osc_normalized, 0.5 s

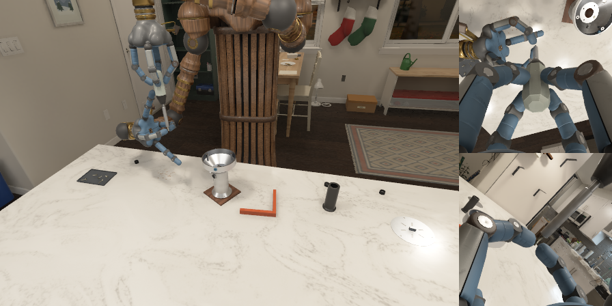R 620 -210 1031, 33 91 23, 94 -34 0, 8, tips 0 -14 163, 144 0 159, 0 14 163, -144 0 159. L 617 -215 1219, 2 1 -100, -30 96 0, 27, tips 0 23 177, 22 -1 177, -2 -24 177, -25 2 177. Base. Camera 1384 189 1434, -83 -18 -53, -19 98 -5

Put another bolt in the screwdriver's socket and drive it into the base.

[-0.001, 0.000, 0.000, 0.000, 0.000, 0.000, 0.92, 0.000, 0.000, 0.000, 0.008, 0.000, -0.007, 0.000, 0.000, 0.000, -0.007, 0.000, -0.006, 0.010, 0.270, 0.038, -0.026, -0.001, -0.086, 0.88, 0.000, 0.000, 0.000, 0.000, 0.000, 0.000, 0.000, 0.000, 0.000, 0.000, 0.000, 0.000, 0.000, 0.000, 0.000]
